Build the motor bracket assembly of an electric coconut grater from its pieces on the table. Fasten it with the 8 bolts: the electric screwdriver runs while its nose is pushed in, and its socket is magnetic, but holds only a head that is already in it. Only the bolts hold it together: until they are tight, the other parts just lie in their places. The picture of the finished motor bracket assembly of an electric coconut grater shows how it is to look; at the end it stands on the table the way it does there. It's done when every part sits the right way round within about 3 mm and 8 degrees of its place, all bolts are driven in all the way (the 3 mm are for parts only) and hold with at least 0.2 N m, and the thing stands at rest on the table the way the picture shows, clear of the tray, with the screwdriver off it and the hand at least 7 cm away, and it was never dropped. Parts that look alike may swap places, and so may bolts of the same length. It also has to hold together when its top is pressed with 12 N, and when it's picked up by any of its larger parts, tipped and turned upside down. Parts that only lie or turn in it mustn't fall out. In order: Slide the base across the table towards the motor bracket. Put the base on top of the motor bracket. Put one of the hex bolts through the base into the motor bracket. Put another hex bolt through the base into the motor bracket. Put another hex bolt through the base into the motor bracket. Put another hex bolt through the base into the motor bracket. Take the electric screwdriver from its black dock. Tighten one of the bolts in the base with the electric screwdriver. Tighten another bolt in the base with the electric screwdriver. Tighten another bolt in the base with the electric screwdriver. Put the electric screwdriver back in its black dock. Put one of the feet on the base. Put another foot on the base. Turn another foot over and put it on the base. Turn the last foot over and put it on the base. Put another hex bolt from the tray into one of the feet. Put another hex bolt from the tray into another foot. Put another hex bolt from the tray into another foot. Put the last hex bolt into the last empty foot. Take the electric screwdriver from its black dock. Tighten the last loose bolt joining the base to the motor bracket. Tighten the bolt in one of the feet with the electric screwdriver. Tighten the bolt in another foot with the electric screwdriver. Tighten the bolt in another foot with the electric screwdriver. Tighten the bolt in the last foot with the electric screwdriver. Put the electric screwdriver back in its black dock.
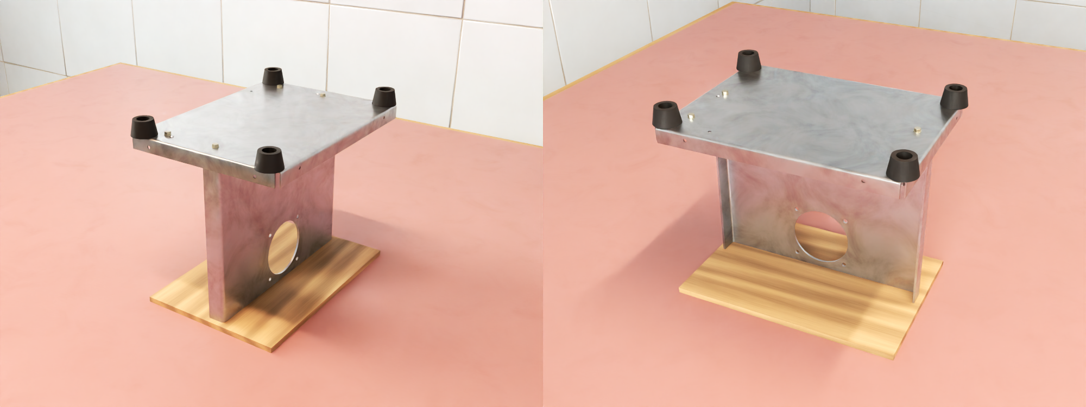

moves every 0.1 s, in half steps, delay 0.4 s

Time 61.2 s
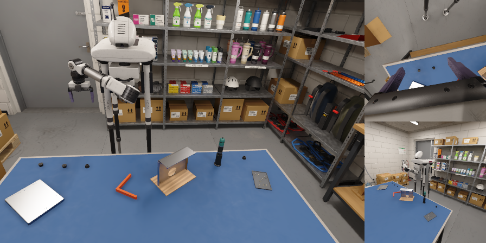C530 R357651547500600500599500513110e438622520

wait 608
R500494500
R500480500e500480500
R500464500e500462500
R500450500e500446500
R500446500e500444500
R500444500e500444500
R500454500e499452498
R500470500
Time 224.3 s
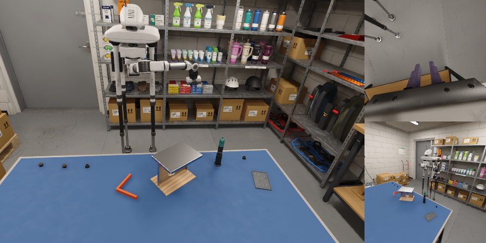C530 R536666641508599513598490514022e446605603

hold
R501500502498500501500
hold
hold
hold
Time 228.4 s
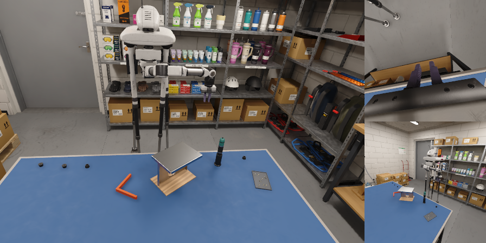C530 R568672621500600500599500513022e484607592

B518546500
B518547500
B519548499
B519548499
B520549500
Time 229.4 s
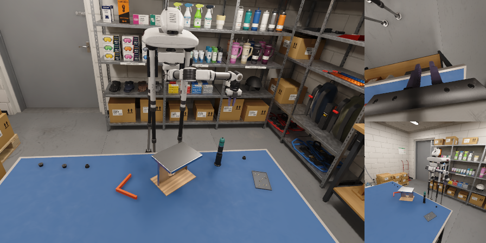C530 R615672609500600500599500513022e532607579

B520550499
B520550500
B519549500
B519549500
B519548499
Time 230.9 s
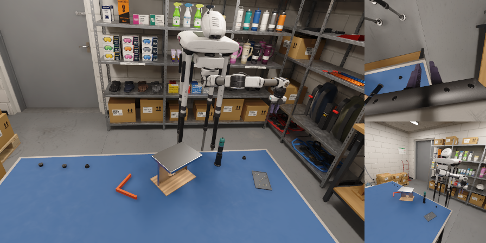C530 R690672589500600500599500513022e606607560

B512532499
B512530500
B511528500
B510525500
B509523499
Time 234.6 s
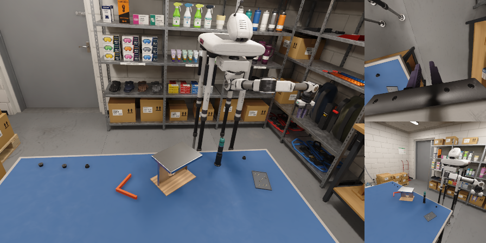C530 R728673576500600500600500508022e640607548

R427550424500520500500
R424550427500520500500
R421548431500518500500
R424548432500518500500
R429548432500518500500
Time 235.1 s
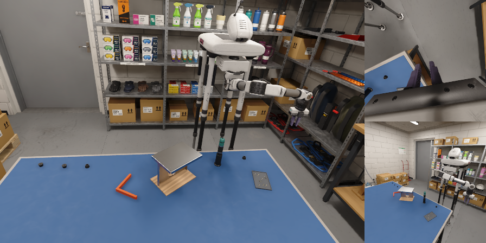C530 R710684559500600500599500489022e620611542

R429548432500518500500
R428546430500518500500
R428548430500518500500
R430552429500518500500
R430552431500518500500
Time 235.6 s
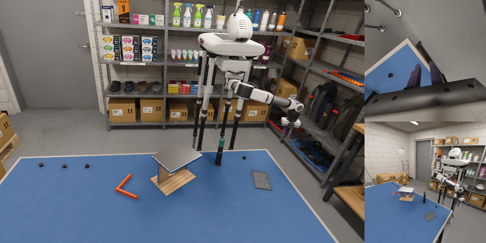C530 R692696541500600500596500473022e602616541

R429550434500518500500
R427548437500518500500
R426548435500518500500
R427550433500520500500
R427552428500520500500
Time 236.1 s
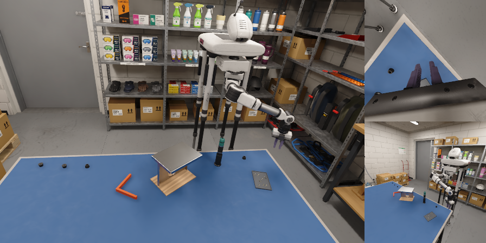C530 R674709524500600501591500458022e588623542

R427554424500520500500
R430552426498520501500
R439548436498520501500
R453540451500520500500
R467530467500516500500
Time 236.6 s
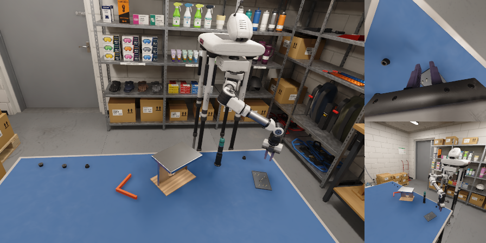C530 R655721507501600501583500444022e579631544

R480518481500512500500
R492508493
hold
R500500500
hold
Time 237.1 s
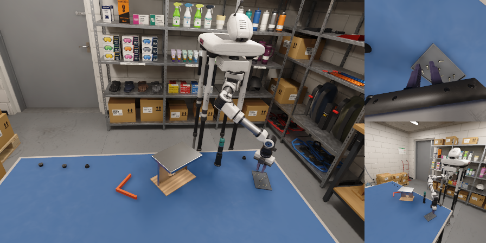C530 R643731494501600501573500431022e577637545

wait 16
R500500500500500500491
R501502502
R503504501
R505506502
R507508501
R507510501
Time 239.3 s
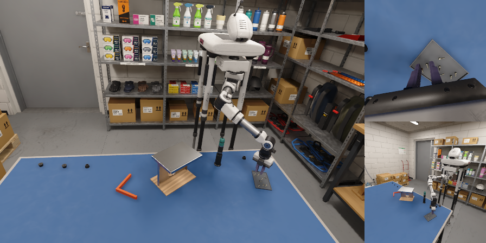C530 R642732493501600501572500430022e577637545

R504510500
R503510501
R502510499
R500510500
R499510498
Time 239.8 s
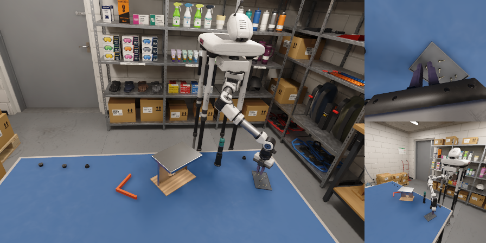C530 R644734493501600501572500430013e578639544

R498510501
R500510500
R500500500
R500498500
hold
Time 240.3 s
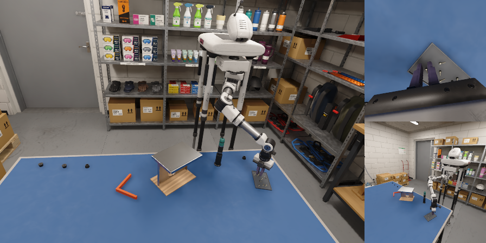C530 R644736493501600501572500430013e579640544

hold
hold
hold
hold
hold
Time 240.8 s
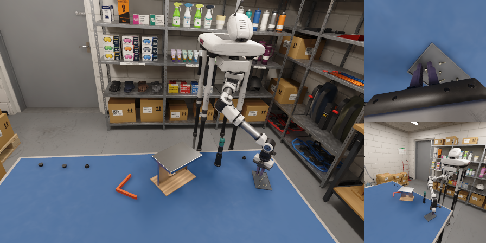C530 R644736493501600501572500430013e579640544

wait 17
R501502502
hold
R498504501
R497502499498502501487
hold
R500502500500500500500
hold
hold
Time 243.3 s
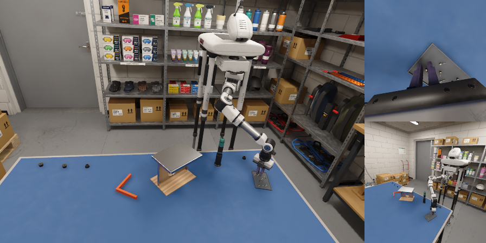C530 R644736494501600501572500430013e579640544

hold
hold
hold
R500502500
hold
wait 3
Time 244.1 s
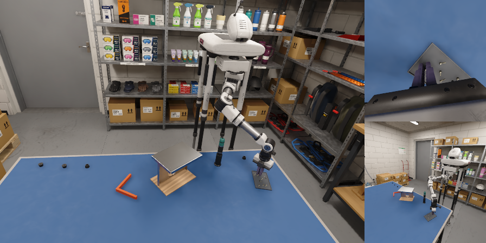C530 R644736494501600501571500430006e579640544

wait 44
R500496500
R498482501
R496458500497504499500
R491434500494510496500
R481414498489518490500
R471402496484526485500
R456402496483532482500
R445410499481534478500
R429420500482536475500
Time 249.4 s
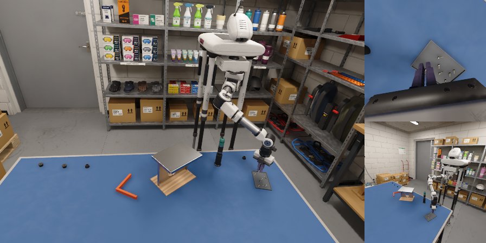C530 R642725494503600496567495426006e573632547

R418428499483538473500
R410434496484538470500
R406442497483538468500
R404446498485536467500
R402452497484536466500
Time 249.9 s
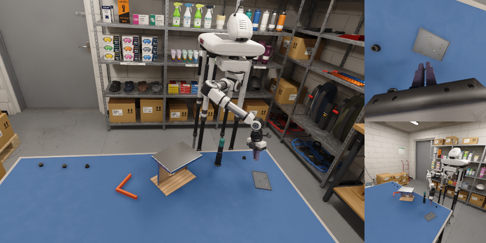C530 R627702493518596477539472412006e550620563

R400454498486534465500
R396458500487532462500
R394460501489532461500
R393462497490530459500
R391468498491528458500
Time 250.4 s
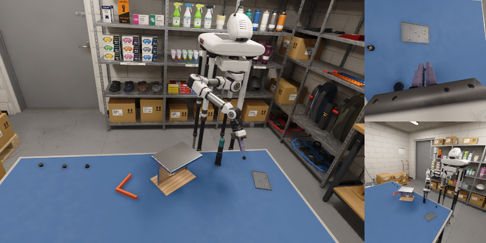C530 R602689493534583456499454411006e530622590

R387476499492528455500
R386484502491526453500
R383488504493524452500
R384492506494522450500
R387496508493522448500
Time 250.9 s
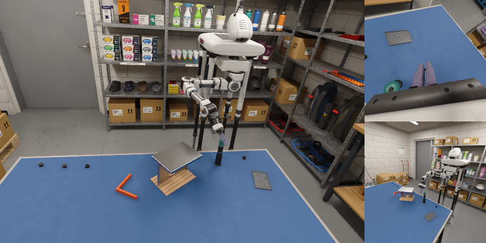C530 R575680493547564439460454421006e521638615

R394500510495520447500
R400504507495518447500
R418510503497514451500
R441516501498510457500
R465516501498506468500
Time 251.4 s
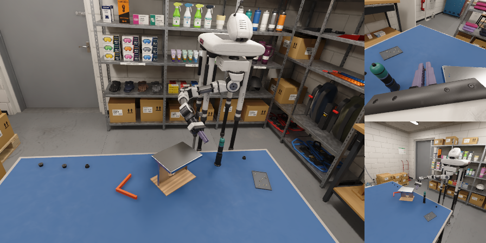C530 R547678495556538426429475434006e524663628

R482514499497504479500
R493508499499502489500
hold
hold
hold
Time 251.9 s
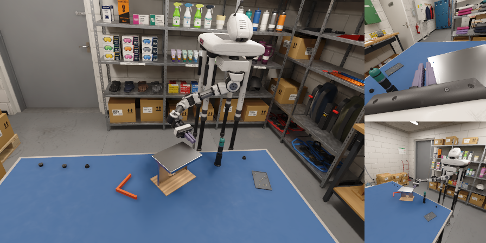C530 R533681495559516421420499440006e530676627

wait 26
R496500497
R492502493
R485504483
R479506474
R480506472
R486508480
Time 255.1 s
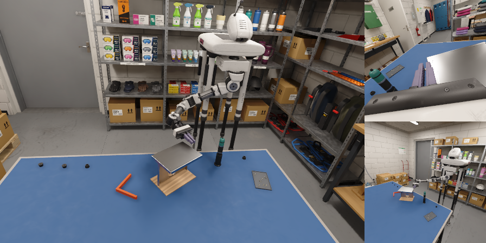C530 R532682495559516421420501440006e530677626

R492508488
hold
hold
hold
hold
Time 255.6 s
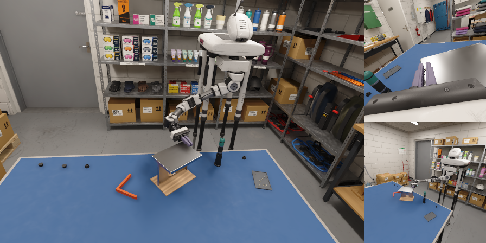C530 R528684490559516421420501440006e530676619

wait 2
R498500501
R499502503
R499504503
hold
R500504500
R500504500
R500506500
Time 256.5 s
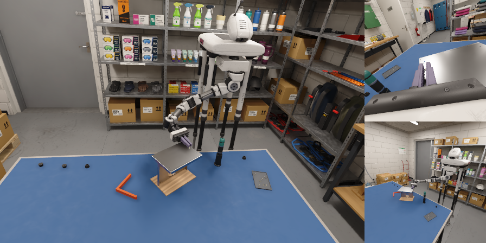C530 R528684490559516421420501440006e530676619

hold
hold
R500504500
hold
hold
hold
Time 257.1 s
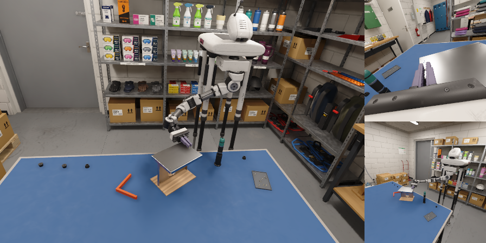C530 R528684490559515421420500440006e530676619

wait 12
Re526542486
hold
R499504498500500500500
hold
hold
hold
R500504500
hold
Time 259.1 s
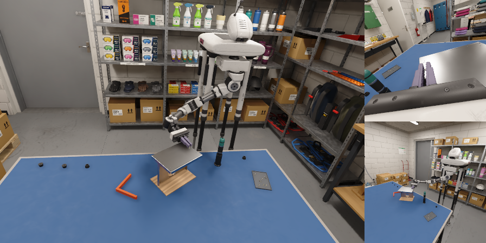C530 R528684490559515421420500440006e534682617

hold
R498502501
hold
hold
R498504501
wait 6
Re511516495
hold
R500502500
hold
hold
R500504500
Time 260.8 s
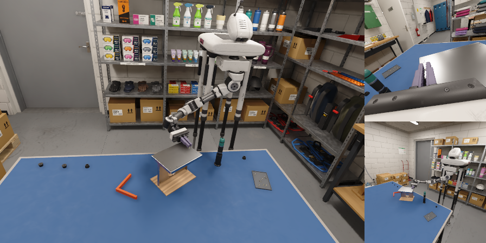C530 R528684490559515421420500440006e535684616

hold
R501502502
hold
hold
R502504499
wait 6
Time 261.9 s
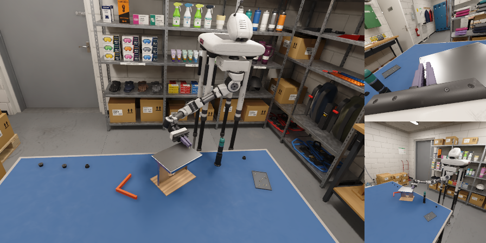C530 R528684490559515421420500440006e535684617

hold
R502502499
Re510514493
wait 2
R500502500
hold
R500502500
hold
R500504500
hold
R501502497
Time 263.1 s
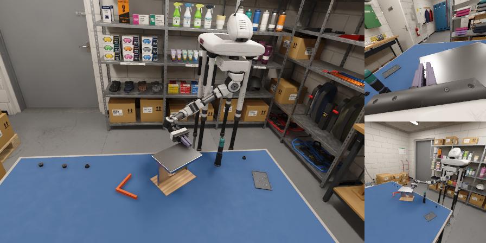C530 R528685490559515421420500440006e537686616

hold
hold
hold
R502504499
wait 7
Re511514490
hold
hold
hold
R501502497
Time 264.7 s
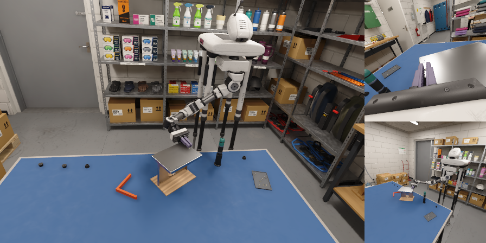C530 R528685490559515421420500440006e537687615

hold
R500504496
hold
R500502496
hold
R500504496
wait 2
R498502496
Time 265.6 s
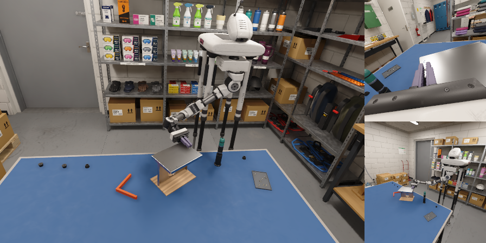C530 R528685490559516421420500440006e538687614

hold
hold
hold
hold
Re510510493
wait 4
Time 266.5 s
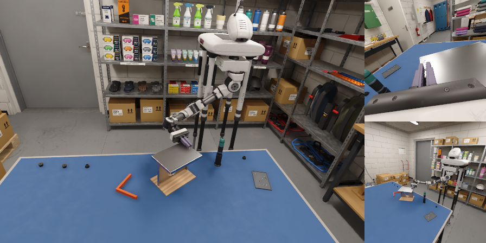C530 R528685489560516421420500440006e538688613

hold
hold
R500504500
R498504501
hold
hold
R498502501
R496504502
hold
hold
R498502501
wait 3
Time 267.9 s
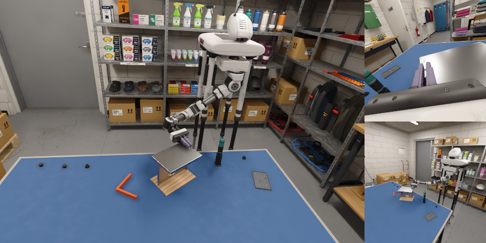C530 R528685489559515421420500440006e539689613

hold
hold
hold
Re508508494
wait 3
R498504501
hold
R498502501
hold
R496504502
hold
R497502504
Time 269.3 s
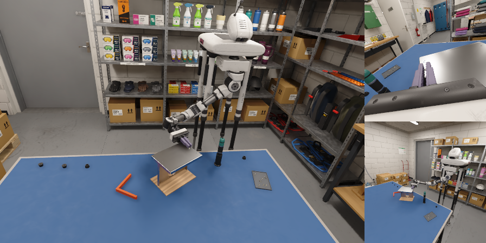C530 R528685490559515421420500440006e540690612

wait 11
Re508510494
hold
hold
R498502501
hold
R500504500
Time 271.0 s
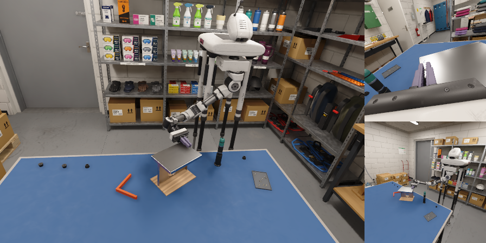C530 R527685490559515421420500440006e541691611

hold
hold
R501502502
R503502501
R503504501
hold
R503502501
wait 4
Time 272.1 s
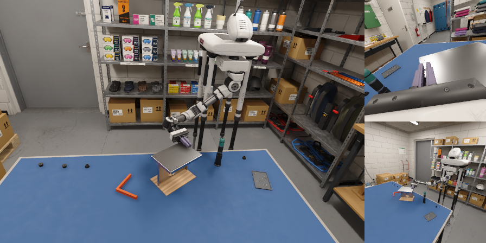C530 R528685490559515421420500440006e542691612

hold
R504502500
hold
hold
R503502501
hold
Re508506494
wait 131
R502494499
R502480499
R500468500502500504500
R498466501502500510500
R493474499505500520500
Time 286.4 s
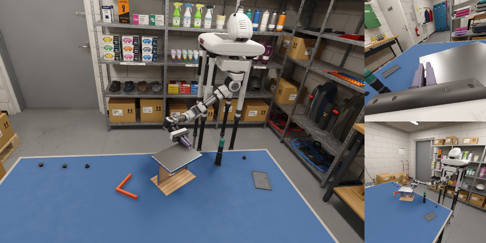C530 R528685490559515421420500440006e542692611

R489488494508500532500
R482496491512498545500
R480500485515494557500
R473502480520490566500
R469508477524486570500
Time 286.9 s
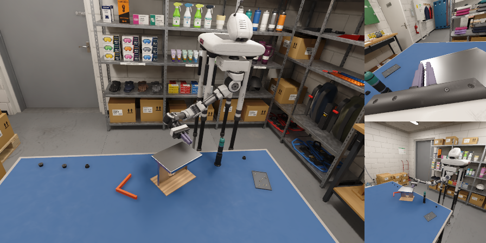C530 R527679490557523421420494440006e538687611

R467512476527482571500
R468512473528478571500
R467514471532474569500
R466514470535472565500
R468516469539468561500
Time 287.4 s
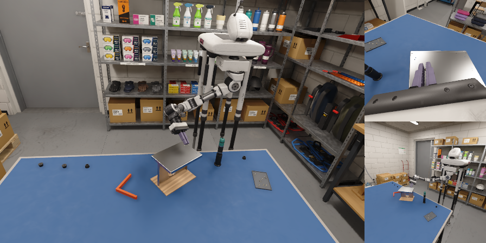C530 R521679486541561432437466431006e529667604

R469516470542466558500
R472514473542466553500
R476516476542468547500
R483514482537472538500
R490514487533478529500
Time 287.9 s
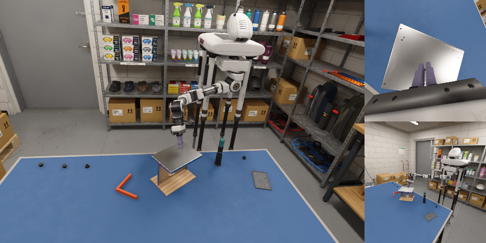C530 R513683478510592462478465409006e533644583

R494512492525484519500
R497508495517490512500
R499506498508494507500
R500502500504498503500
hold
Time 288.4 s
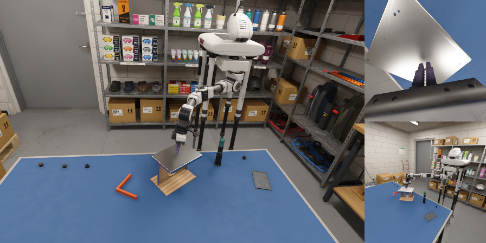C530 R508686473483598493509494401006e550634561

hold
hold
hold
hold
hold
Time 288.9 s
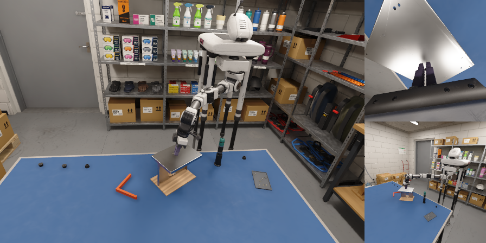C530 R508687473479598498513501401006e553634559

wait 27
R500502500
R500504500
R500508500
R500508500
R500508500
R500506500
R500508500
R500508500
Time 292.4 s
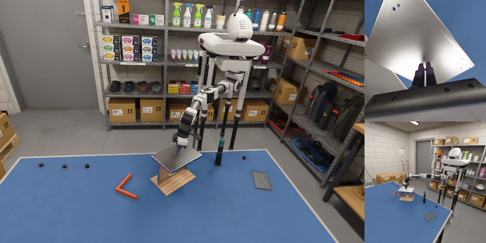C530 R508688473479598498513500401006e553634559

R500510500
hold
R498510501
hold
R496508502
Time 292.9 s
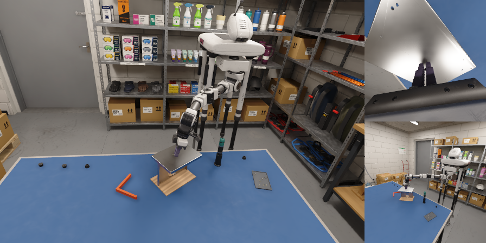C530 R508689473479598497513500401006e553635559

R495508503
hold
R493508503
hold
R494508505
R494508505
hold
R493506503
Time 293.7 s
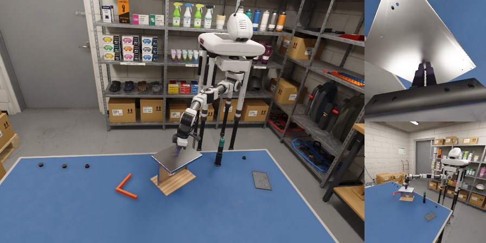C530 R507689473480598497513500401006e553635559

R495506503
R495506503
R497506504
R495508504
R495508504
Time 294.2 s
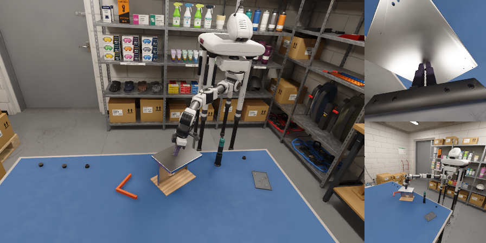C530 R506689474480598497513500401006e552635559

hold
R496506502
hold
hold
hold
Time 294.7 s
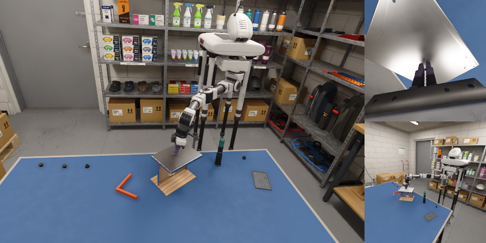C530 R506689474479598497513500401006e551635560

hold
hold
Re498486501
hold
hold
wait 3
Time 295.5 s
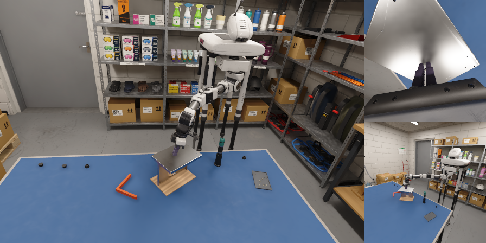C530 R506689474479598497513500401006e551633560

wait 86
R498502501
R499492503
R501478502
R501462502
R500456500
R499462498
R501474497
R504488498
